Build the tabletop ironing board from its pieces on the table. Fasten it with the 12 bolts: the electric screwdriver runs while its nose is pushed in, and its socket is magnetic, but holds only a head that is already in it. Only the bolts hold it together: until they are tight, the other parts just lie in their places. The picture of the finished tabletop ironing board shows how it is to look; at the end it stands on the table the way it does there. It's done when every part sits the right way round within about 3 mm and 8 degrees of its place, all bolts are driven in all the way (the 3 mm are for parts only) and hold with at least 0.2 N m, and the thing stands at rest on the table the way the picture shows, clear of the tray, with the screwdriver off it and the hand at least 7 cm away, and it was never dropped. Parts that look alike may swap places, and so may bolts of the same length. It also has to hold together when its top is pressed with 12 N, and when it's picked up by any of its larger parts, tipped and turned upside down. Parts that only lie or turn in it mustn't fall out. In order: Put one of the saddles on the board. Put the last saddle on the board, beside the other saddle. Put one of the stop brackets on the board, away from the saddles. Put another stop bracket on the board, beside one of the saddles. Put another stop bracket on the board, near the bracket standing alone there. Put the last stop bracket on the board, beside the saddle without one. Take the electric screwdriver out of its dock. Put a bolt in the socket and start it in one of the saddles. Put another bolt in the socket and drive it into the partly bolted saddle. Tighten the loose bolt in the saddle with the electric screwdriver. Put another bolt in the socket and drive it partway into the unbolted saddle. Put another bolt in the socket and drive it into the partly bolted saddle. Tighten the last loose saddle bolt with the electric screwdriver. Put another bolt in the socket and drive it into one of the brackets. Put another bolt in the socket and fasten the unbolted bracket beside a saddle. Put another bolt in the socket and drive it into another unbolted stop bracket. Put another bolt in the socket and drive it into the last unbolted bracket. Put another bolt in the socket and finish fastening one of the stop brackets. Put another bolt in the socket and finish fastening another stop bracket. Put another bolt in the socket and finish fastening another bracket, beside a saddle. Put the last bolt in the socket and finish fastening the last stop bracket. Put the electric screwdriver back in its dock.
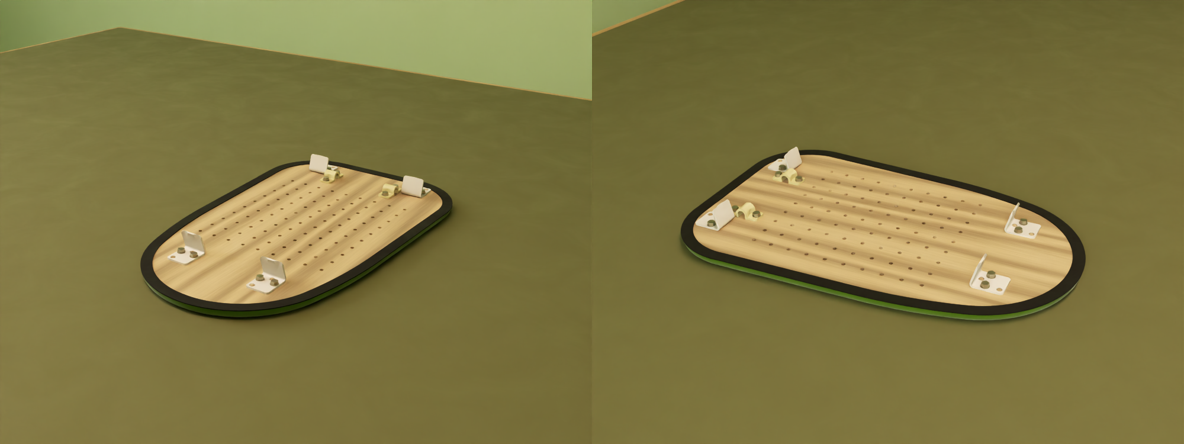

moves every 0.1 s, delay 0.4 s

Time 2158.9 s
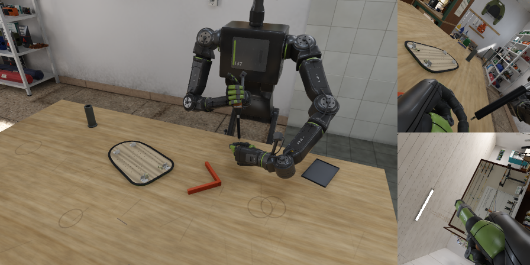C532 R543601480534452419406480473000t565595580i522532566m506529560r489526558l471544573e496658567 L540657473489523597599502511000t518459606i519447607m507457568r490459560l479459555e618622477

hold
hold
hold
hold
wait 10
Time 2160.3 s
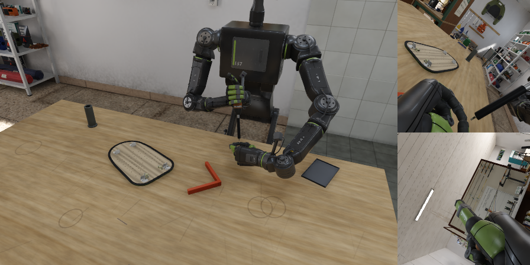C532 R543601480534452419406480473000t565595580i522532566m506529560r489526558l471544573e496658567 L540657473489523597599502511000t518459606i519447607m507457568r490459560l479459555e618622477

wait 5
R499495502 L502500501499500500500
R496488505 L507502499497501500500t500502500i500498500m499500502r500500502l500500502
R489486502501501500500 L516501496494502502500t500505501i499494501
R475496490504503501500 L529496495490503503500t500507501i499493501m500500502r500500502
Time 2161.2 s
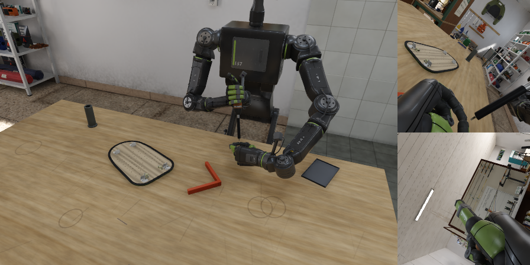C532 R543601480534452419406480473000t565595580i522532566m506529560r489526558l471544573e496658567 L540657473489523597599502511000t518459606i519447607m507457568r490459560l479459555e618622477

R463505479506504501500 L539490494486504504500m500500502r500500502l500500502
R458508475506504501500 L544487493484505505500m500500502r500500502
R458507476506504501500e476490498 L545486494485506505500m500500502r500500502
R458507476507505501500 L544486494485505505500m500500502l500501501
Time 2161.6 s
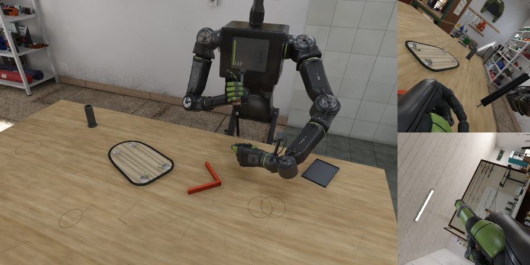C532 R539598480533453418406480474000t565595580i522532566m506529560r489526558l471544573e493657567 L545658471490529595599505509000t517462606i519444608m506457570r490459562l479459556e623620477

R458507477507505501500 L539488495487504504500m500500502r500501501
R458508477507505501500 L529491497490504503500m500500502r500501501
R458508477507505501500 L517494499494503502500l500501501
R458508476507505501500e482488494 L506497500
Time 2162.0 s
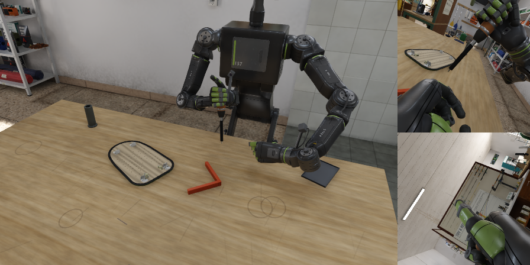C532 R521602469528461412404481478000t565595580i522532566m506529560r489526558l471544573e484654567 L564654467494549587599513500003t517466607i518440608m506457572r490459565l479460558e639613477

R459509476507504501500
R459509475507505501500
R460508475507505501500
R460507474507505501500
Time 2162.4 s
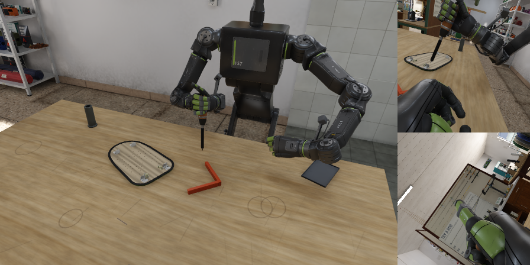C532 R503606459522470407403482483000t565595580i522532566m506529560r489526558l471544573e476649566 L575651465495559580598517494003t517466607i518440608m506457574r490460566l478461559e645610478

R460506474507505501500
R459505474507505501500e490484485
R458506475507504501500
R457506476507504501500
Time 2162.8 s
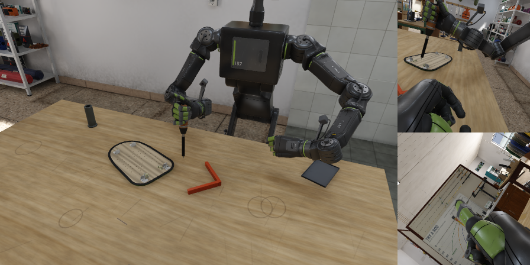C532 R485611448516479404402482487000t565595580i522532566m506529560r489526558l471544573e472645562 L575651465495559580598517494003t517466607i518440608m506457574r490460566l478461559e645610478

R458508477507505501500
R461511478507505501500
R468516482506504501500
R482520490
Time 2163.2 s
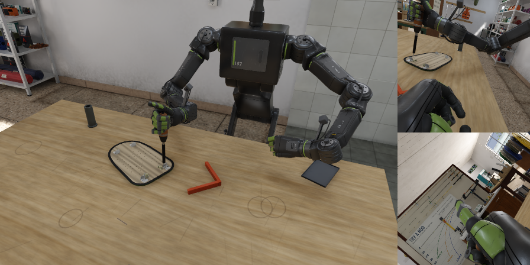C532 R466615436510488401402482492000t565595580i522532566m506529560r489526558l471544573e468638556 L574651465495559581598517494003t517466607i518440608m506457574r490460566l478461559e645610478

R495520498
R501513501
R501506502
R501504502501500500500
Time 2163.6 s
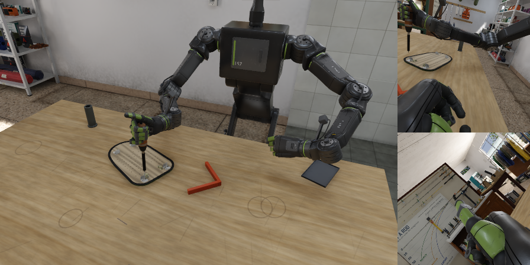C532 R450621428504496400402482496000t565596580i522532566m506529560r489526558l471544573e469635551 L574651465495559581598517494003t517466607i518440608m506457574r490460566l478461559e645610478

R501503502
R500501501
R500499501501500500500
hold
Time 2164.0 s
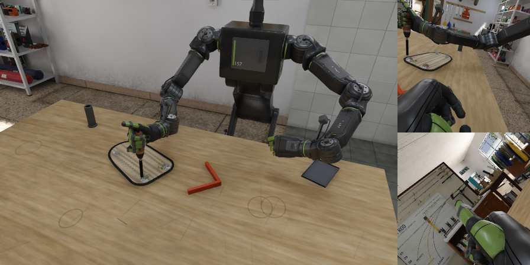C532 R450627428504496400402482497000t565596580i522532566m506529560r489526558l471544573e470636551 L575651465495559581598517494003t517466607i518440608m506457574r490460566l478461559e645610478

hold
hold
hold
hold
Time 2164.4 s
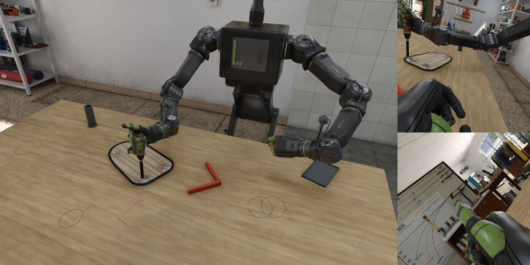C532 R450628427504497400402482496000t565596580i522532566m506529560r489526558l471544573e470636551 L574651465495559581598517494003t517466607i518440608m506457574r490460566l478461559e645610478

hold
hold
hold
hold
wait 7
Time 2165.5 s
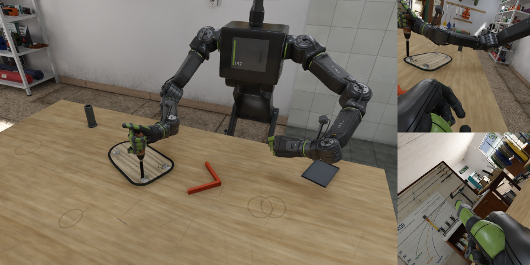C532 R450628428504497400402482496000t565596580i522532566m506529560r489526558l471544573e470636551 L574651465495559581598517494003t517466607i518440608m506457574r490460566l478461559e645610478

hold
hold
hold
hold
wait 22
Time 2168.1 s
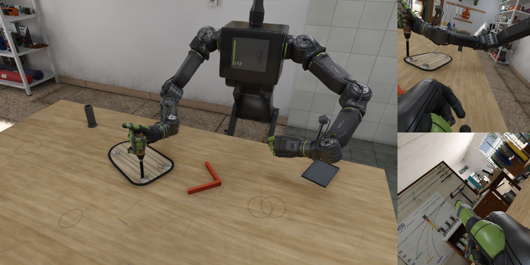C532 R450628428504497400402482496000t565596580i522532566m506529560r489526558l471544573e470636551 L574651465495559581598517494003t517466607i518440608m506457574r490460566l478461559e645610478

hold
hold
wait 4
R499499502501500500500
R499501503
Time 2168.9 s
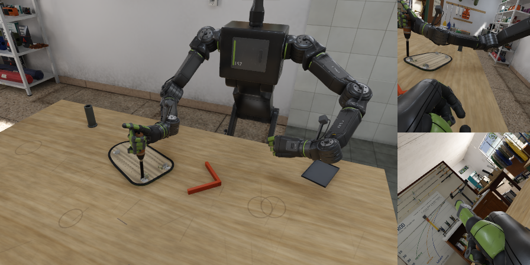C532 R450628428504497400402482496000t565596580i522532566m506529560r489526558l471544573e470636551 L574651465495559581598517494003t517466607i518440608m506457574r490460566l478461559e645610478

R499503503
R500504502
R501504502
hold
R500500501
hold
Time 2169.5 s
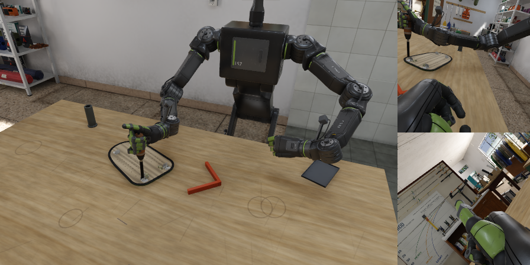C532 R450629428504498400402482496000t565596580i522532566m506529560r489526558l471544573e470637552 L574651465495559581598517494003t517466607i518440608m506457574r490460566l478461559e645610478

hold
hold
hold
hold
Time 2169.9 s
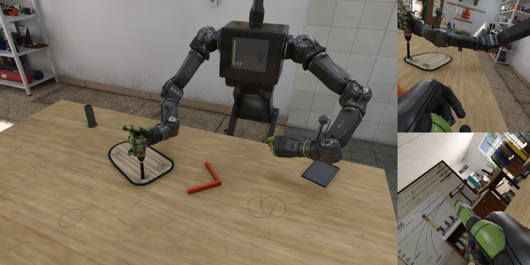C532 R450630428504498400402482496000t565596580i522532566m506529560r489526558l471544573e470637552 L574651465495559581598517494003t517466607i518440608m506457574r490460566l478461559e645610478

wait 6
R499498502e497496499
R498497503
R498497502
hold
hold
hold
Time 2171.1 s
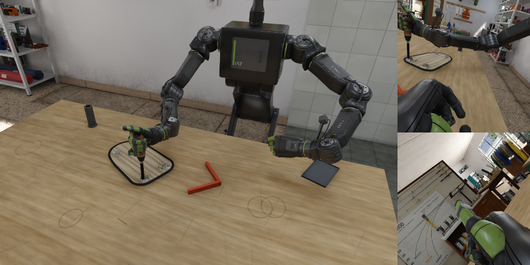C532 R450630428504498400402482496000t565596580i522532566m506529560r489526558l471544573e469636552 L575651465495559581598517494003t517466607i518440608m506457574r490460566l478461559e645610478

hold
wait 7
R500500502
R500503502
R500503501
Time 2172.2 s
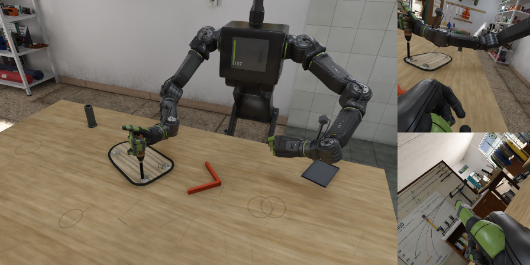C532 R449630428504498400402482496000t565596580i522532566m506529560r489526558l471544573e469636552 L574651465495559581598517494003t517466607i518440608m506457574r490460566l478461559e645610478

R500501501
hold
hold
hold
hold
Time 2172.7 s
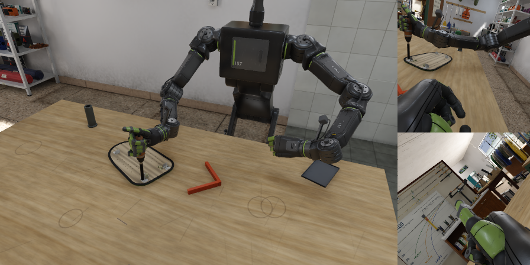C532 R449632428504498400402482496000t565596580i522532565m506529560r489526558l471544573e470637552 L574651465495559581598517494003t517466607i518440608m506457574r490460566l478461559e645610478

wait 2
R500499501
R500501502
R500503502500500500500
R499505503499500500500
R499507503499500500500
R498509502499500500500 L500499501
R498509502498500499500
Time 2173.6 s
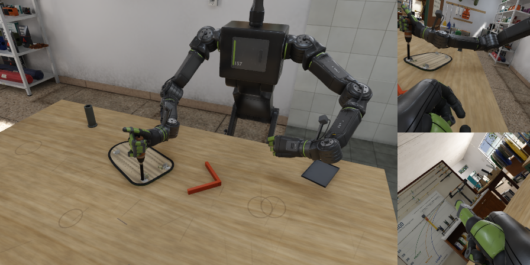C532 R449632429504497400402481496000t565596580i522532566m506529560r489526558l471544573e470637552 L575651465495559581598517494003t517466607i518440608m506457574r490460566l478461559e645610478

R498509503
R498511504498500499500
R498513504497500499500
R498514504
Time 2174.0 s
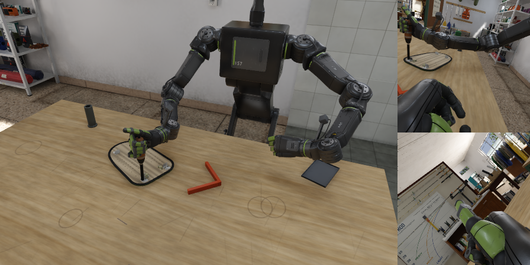C532 R449633429504496400402481497000t565595580i522532566m506529560r490526558l471544573e471637552 L575651465495559580598517494003t517466607i518440608m506457574r490460566l478461559e645610478

hold
R498514504
hold
hold
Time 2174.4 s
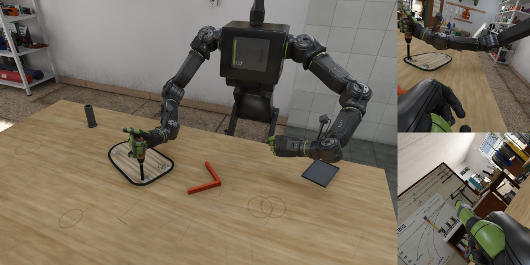C532 R449633429504496400402481496000t565595580i522532566m506529560r490526558l472544573e471637552 L575651465495559580598517494003t517466607i518440608m506457574r490460566l478461559e645610478

hold
R498513504
hold
R498512503
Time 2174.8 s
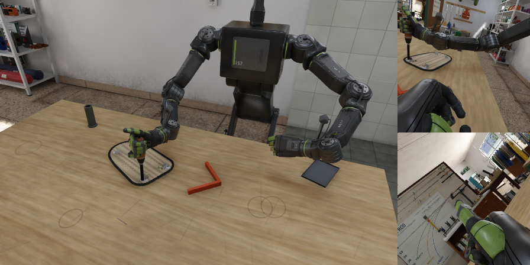C532 R449633429505496400402481496000t565595580i522532566m506529560r490526558l472544573e471637552 L575651465495559580598517494003t517466607i518440608m506457574r490460566l478461559e645610478

hold
hold
hold
R499512504
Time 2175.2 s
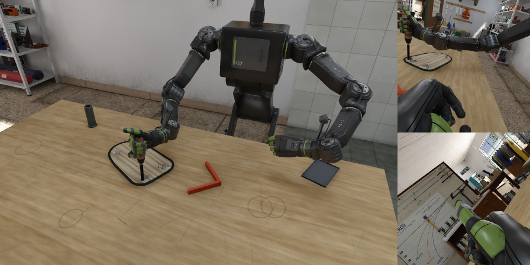C532 R449633429505496400402481496000t565595580i522532566m506529560r490526558l472544573e471637552 L575651465495559580598517494003t517466607i518440608m506457574r490460566l478461559e645610478

hold
hold
hold
hold
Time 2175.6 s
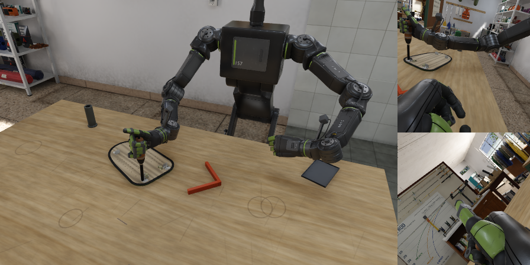C532 R449633429504496400402481496000t565595580i522532566m506529560r490526558l472544573e471637552 L575651465495559580598517494003t517466607i518440608m506457574r490460566l478461559e645610478

hold
hold
hold
hold
